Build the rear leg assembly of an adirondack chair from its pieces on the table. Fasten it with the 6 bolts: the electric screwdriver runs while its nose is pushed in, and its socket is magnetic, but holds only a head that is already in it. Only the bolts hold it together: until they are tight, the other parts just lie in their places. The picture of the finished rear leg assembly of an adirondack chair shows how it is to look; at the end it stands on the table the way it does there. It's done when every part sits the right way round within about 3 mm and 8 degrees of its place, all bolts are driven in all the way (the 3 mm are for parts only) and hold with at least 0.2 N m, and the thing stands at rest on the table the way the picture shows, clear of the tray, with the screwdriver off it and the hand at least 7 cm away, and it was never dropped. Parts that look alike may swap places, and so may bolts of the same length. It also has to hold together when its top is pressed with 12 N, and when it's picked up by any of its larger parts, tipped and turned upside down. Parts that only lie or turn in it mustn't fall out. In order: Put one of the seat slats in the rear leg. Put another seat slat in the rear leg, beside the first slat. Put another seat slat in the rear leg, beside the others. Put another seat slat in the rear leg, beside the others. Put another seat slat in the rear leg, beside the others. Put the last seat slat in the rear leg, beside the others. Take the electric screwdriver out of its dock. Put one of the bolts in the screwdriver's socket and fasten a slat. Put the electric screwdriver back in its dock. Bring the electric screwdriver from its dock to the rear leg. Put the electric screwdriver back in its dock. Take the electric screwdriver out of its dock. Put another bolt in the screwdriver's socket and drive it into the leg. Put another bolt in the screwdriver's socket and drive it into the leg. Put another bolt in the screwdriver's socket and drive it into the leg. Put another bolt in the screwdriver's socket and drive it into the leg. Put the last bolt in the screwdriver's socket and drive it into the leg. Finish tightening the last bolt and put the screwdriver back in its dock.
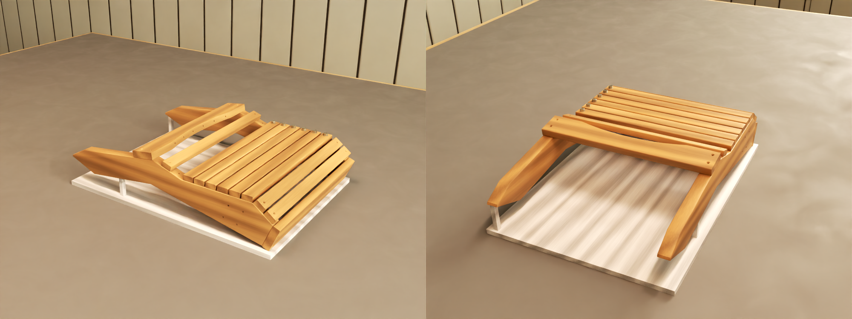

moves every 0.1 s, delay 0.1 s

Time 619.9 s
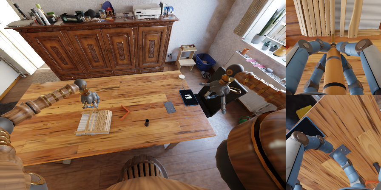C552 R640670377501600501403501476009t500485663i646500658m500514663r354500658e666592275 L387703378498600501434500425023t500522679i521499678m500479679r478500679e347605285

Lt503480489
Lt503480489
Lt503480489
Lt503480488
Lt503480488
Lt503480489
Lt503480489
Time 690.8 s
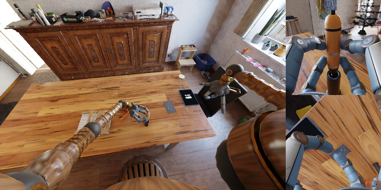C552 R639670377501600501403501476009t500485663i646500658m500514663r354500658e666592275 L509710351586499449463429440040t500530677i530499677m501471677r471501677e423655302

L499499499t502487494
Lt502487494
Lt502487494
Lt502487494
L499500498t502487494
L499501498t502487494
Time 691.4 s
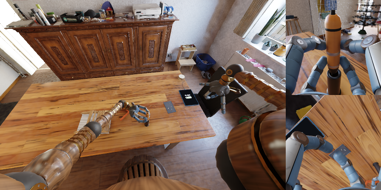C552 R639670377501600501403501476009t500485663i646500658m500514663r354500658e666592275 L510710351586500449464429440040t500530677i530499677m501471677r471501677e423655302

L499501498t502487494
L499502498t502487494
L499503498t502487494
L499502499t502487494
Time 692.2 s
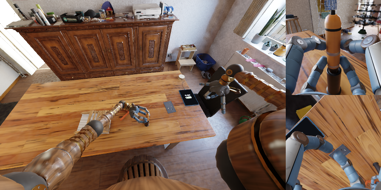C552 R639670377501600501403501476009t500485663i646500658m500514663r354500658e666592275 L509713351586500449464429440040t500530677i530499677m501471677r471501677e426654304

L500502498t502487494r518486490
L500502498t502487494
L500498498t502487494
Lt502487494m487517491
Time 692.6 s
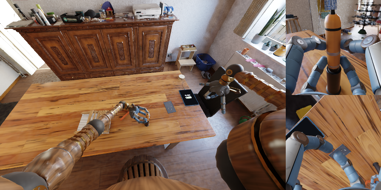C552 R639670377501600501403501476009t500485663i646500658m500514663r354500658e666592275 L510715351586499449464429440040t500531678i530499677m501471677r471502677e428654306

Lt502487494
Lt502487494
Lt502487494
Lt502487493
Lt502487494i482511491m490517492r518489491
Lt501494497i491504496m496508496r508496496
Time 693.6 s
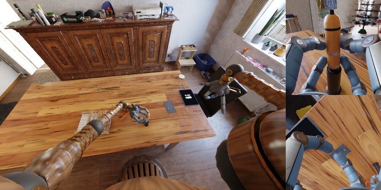C552 R639670377501600501403501476009t500485663i646500658m500514663r354500658e666592275 L510714351586500449464429440043t500532678i531497678m502470677r469504678e427654305

Lt500503500i503502500m499497500r497498500
Lt500511501i511502501m499489501r488498501
Lt500515501i519503501m499482501r480497501
Li515501501m499485501r484498501
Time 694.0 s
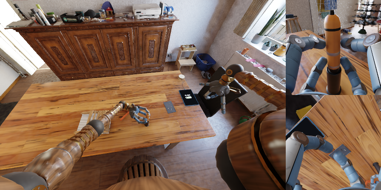C552 R639670377501600501403501476009t500485663i646500658m500514663r354500658e666592275 L510714351586500449464429440052t500537678i535499678m501465677r465502678e427654305

Lt500506500i508501500r492499500
Lt500502500i502500500
Lt500501500
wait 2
L499496499
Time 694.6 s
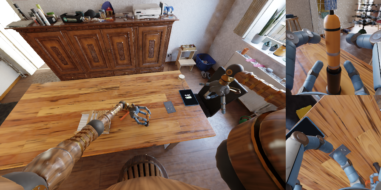C552 R639670377501600501403501476009t500485663i646500658m500514663r354500658e666592275 L510714351586500449464429440079t500549679i550500679m500451678r450500679e427654305

L498492499
L498486499
L497479500
L496474500
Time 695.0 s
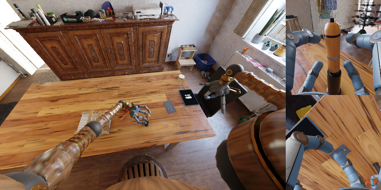C552 R639670377501600501403501476009t500485663i646500658m500514663r354500658e666592275 L509710351586500449464429440079t500549679i550500679m500450678r450500679e424655303

L495471500
L495470500
L496469501e488499498
L496469502
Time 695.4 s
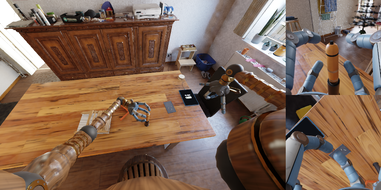C552 R639670377501600501403501476009t500485663i646500658m500514663r354500658e666592275 L508697352586500449464429439079t500549679i550500679m500450678r450500679e417658297

L495469502
L496471501
L496473500
L496478500
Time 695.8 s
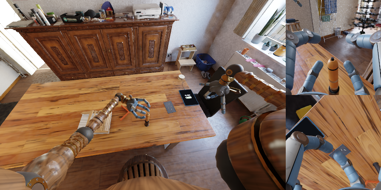C552 R639670377501600501403501476009t500485663i646500658m500514663r354500658e666592275 L507685353586501449464429439079t500549679i550500679m500450678r450500679e412658295

L497485499
L498492499
hold
hold
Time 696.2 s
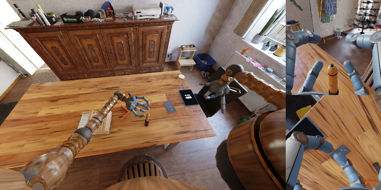C552 R639670377501600501403501476009t500485663i646500658m500514663r354500658e666592275 L506679354586500449464429440079t500549679i550500679m500450678r450500679e410658294

hold
hold
L499499498501500500500t500497500i498500500m500502500r502500500
L499499499505501501500t500495500i496500500m500504500r504500500
L500499499510501502500i496500500
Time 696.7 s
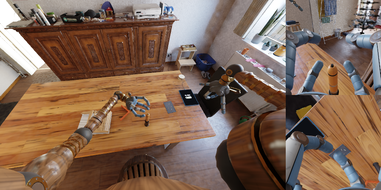C552 R639670377501600501403501476009t500485663i646500658m500514663r354500658e666592275 L506679354586500449464429439079t500549679i549500679m500451678r450500678e410658294

L501499498517501504500t500499500i499500500m500501500r501500500e490495503
L501498497524502507500t500496499i495500499m500505499r505500499
L501498497531505509500t500493498i490500497m500510497r510500497
L503498496535508510500t500492498i488500497m500511497r512500497
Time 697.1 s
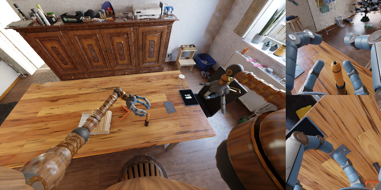C552 R639670377501600501403501476009t500485663i646500658m500514663r354500658e666592275 L506680353584519449466444424070t500544679i546500678m500454678r454500678e406657293

L504498496537512511500t500503501i503500501m500497501r498500501e485485513
L504498496537515513500m500493503
L504499496535517514500
L504500495533519514500i503500501r497500501e492476525
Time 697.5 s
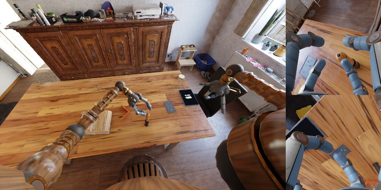C552 R639670377501600501403501476009t500485663i646500658m500514663r354500658e666592275 L508681353569559457458485411065t500543678i542500678m500458678r458500678e400651298

L504500495531522515500
L504499495528523517500
L505499495526524519500
L506500495523525520500
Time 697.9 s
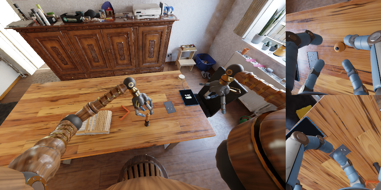C552 R639670377501600501403501476009t500485663i646500658m500514663r354500658e666592275 L509682352540588475431511429069t500544679i545500679m500455679r455500679e398640310

L505500496518523518500
L504500496514519516500e522469531
L502500497509514512500
L501500498505509508500
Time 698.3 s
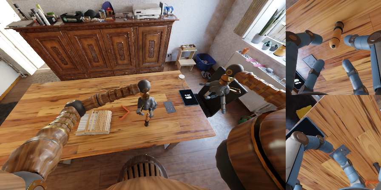C552 R639670377501600501403501476009t500485663i646500658m500514663r354500658e665592275 L510683351508600495408505460069t500544679i545500679m500455679r455500679e405626325

L500500498503504504500
hold
hold
hold
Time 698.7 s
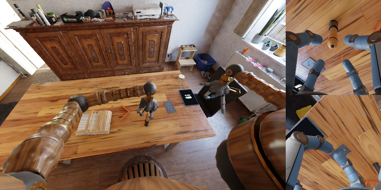C552 R639670377501600501403501476009t500485663i646500658m500514663r354500658e665592275 L510684351500600500405500468069t500544679i545500679m500455679r455500679e409622328

L499499499
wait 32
L499500499
L499503499
L500508498
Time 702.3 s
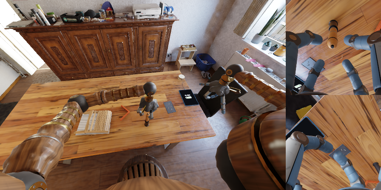C552 R639670377501600501403501476009t500485663i646500658m500514663r354500658e666592275 L510684351500600500405500468069t500544679i545500679m500455679r455500679e409622328

L501514498
L501520499
L500525499
L499528500
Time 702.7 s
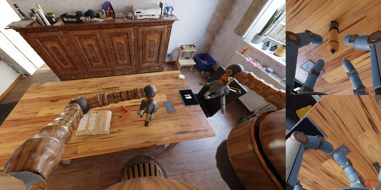C552 R639670377501600501403501476009t500485663i646500658m500514663r354500658e666592275 L511691351500600499405500468069t500544679i545500679m500455679r455500679e410625327

L498529500e502509495
L498529498
L499528499
L499529499
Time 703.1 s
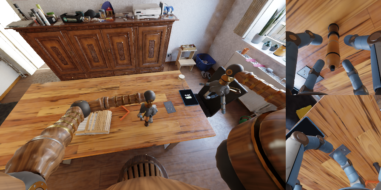C552 R639670377501600501403501476009t500485663i646500658m500514663r354500658e666592275 L511705351500600499405499468069t500544679i545500679m500455679r455500679e410629324

L498529498
L498526498e503507495
L499519499
L499512499
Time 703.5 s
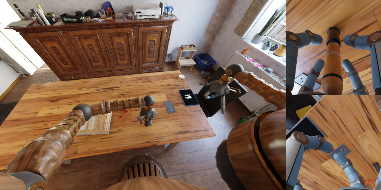C552 R639670377501600501403501476009t500485663i646500658m500514663r354500658e666592275 L510717351500600499405500468069t500544679i545500679m500455679r455500679e411634321

hold
L499500499
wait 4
L500500499
L500501499
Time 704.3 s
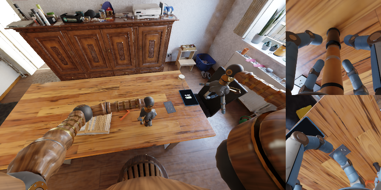C552 R639670377501600501403501476009t500485663i646500658m500514663r354500658e666592275 L510719351500600500405500468069t500544679i545500679m500455679r455500679e412635320

L500502499
L500502499
L499502499
L499503499
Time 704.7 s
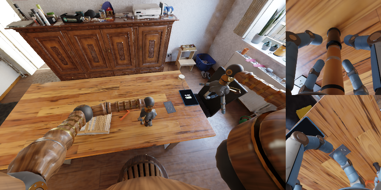C552 R639670377501600501403501476009t500485663i646500658m500514663r354500658e666592275 L511720351500600500405500468069t500544679i545500679m500455679r455500679e412635320

L499504499
L499499499
hold
hold
hold
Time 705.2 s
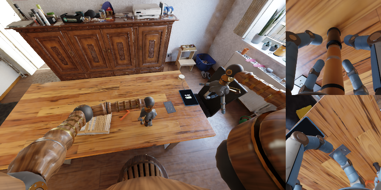C552 R639670377501600501403501476009t500485663i646500658m500514663r354500658e666592275 L511720351500600500405500468069t500544679i545500679m500455679r455500679e412635320

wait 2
L499500498t500498500i498500500m500503500r502500500
Lt500495500i495500500m500505500r504500500
Lm500505500r504500500
Lt500495500i495500500m500505500r504500500
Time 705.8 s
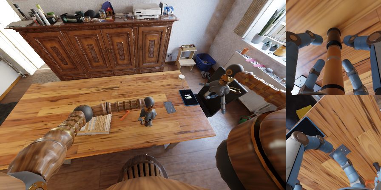C552 R639670377501600501403501476009t500485663i646500658m500514663r354500658e666592275 L511720351500600500405500468063t500541679i542500679m500458679r458500679e412636320

Lt500495500i495500500m500505500r504500500
Lt500495500i495500500m500505500r504500500
Lt500495500i495500500m500505500r505500500
Lt500495500i495500500m500505500r505500500
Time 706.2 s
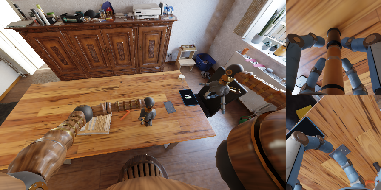C552 R639670377501600501403501476009t500485663i646500658m500514663r354500658e666592275 L511720351500600500405500468052t500535679i537500679m500463679r462500679e412636320

Lt500495500i495500500m500506500r505500500
Lt500495500i495500500m500506500r505500500
Lt500495500i495500500m500506500r505500500
Lt500495500i495500500m500506500r505500500
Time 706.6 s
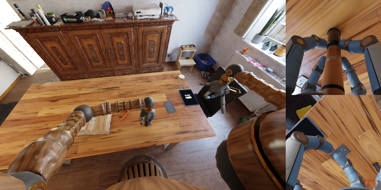C552 R639670377501600501403501476009t500485663i646500658m500514663r354500658e666592275 L511720351500600500405500468040t500529679i531500679m500470679r468500679e412636320

Lt500495500i495500500m500506500r505500500
Lt500501500i495500500m500506500r505500500
Li495500500m500506500r505500500
Li494500500m500506500r505500500
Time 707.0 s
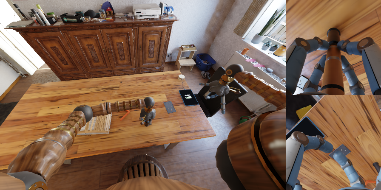C552 R639670377501600501403501476009t500485663i646500658m500514663r354500658e666592275 L511720351500600500405500468030t500526680i526500679m500477679r473500679e412636320

Li500500499m500507500r505500500
Lm500501499r505500500
Lt500495498i491500496m500508495r506500497
Lt500487494i478500490m500520488r517500490
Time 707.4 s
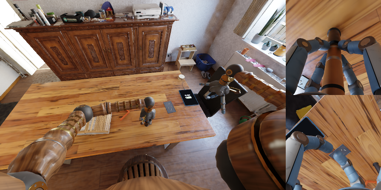C552 R639670377501600501403501476009t500485663i646500658m500514663r354500658e665592275 L511720351500600500405500468028t500528679i525500679m500480680r478500680e412636320

Lt500480489i468500482m500531480r527500482
Lt500479488i467500479m500533478r530500480
hold
hold
hold
hold
hold
hold
Li467500479r530499480
hold
Lm500531479
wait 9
Lm500531480
hold
hold
Lr529498481
hold
hold
hold
hold
hold
Li466500478
hold
hold
hold
hold
hold
hold
hold
hold
Lm500530480
hold
hold
hold
hold
hold
hold
Lm499530481
hold
hold
hold
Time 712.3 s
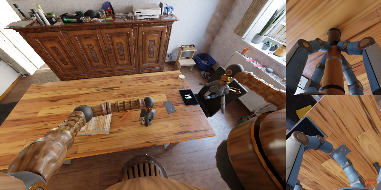C552 R639670377501600501403501476009t500485663i646500658m500514663r354500658e665592275 L511720351500600500405500468024t500525678i522500679m500482679r479500678e412636320

hold
Lr530497481
hold
Li466501477
L499498499
L499495499
L499491499r530498480
L499485499m500530481
L500479498
